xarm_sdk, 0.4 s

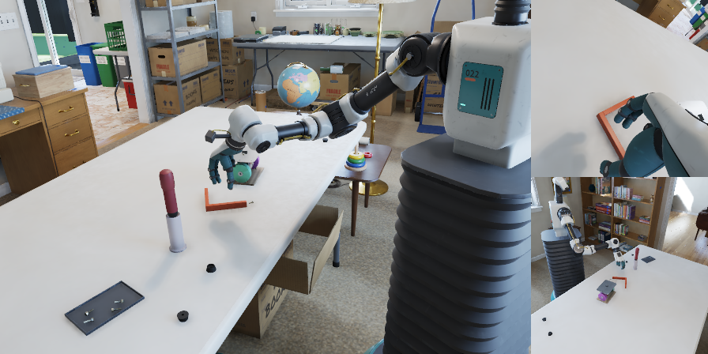R 401 -567 118, 8 10 -99, 7 -99 -9, 55, tips 15 11 125, 23 81 125, 6 81 124, -10 40 65, -21 39 58. Base. Camera 966 464 682, -52 -74 -43, -81 59 -4
arm.set_servo_cartesian([400.7, -567.0, 118.0, -174.8, -4.8, 3.8])
arm.set_gripper_position(490)
arm.move_thumb(15.4, 10.6, 124.9)
arm.move_index(23.2, 80.8, 125.4)
arm.move_middle(5.8, 81.1, 124.5)
arm.move_ring(-9.9, 40.4, 64.8)
arm.move_little(-21.5, 39.3, 58.2)
base.move(0.0, 0.0, 0.0)

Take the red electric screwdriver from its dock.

arm.set_servo_cartesian([474.8, -554.2, 180.2, -174.8, -8.4, 23.0])
arm.set_gripper_position(567)
arm.move_thumb(14.8, 7.1, 124.0)
arm.move_index(24.0, 86.7, 125.2)
arm.move_middle(5.8, 85.9, 125.0)
arm.move_ring(-9.9, 40.4, 65.7)
arm.move_little(-21.1, 39.3, 59.1)
base.move(-0.1, -0.1, 0.0)
